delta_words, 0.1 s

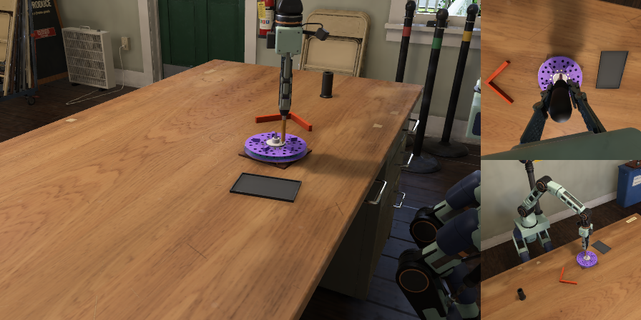R 115 352 1122, 0 100 1, -4 1 -100, 32. Base. Camera 509, 0 42 91, 100 -1 0

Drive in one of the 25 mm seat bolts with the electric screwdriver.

R right 0 tipaway 0 close 32 B500500500
